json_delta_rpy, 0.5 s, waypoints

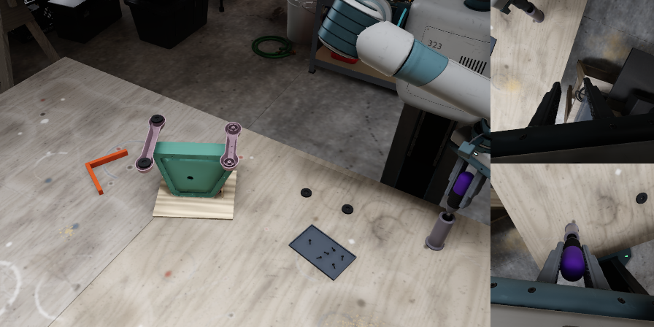R 397 137 184, 0 0 -100, -48 -88 0, 33. L 526 334 343, 0 0 -100, -48 88 0, 44. Base. Camera 1260 91 976, -60 -38 -70, -54 84 0

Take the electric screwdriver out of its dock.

{"right": {"position": {"x": 0.9, "y": 0.6, "z": 88.3}, "rotation": {"roll": 0.1, "pitch": -0.1, "yaw": 0.0}, "grip": 0.18}, "left": {"position": {"x": 0.3, "y": 0.1, "z": 86.7}, "rotation": {"roll": 0.1, "pitch": 0.0, "yaw": 0.0}}}
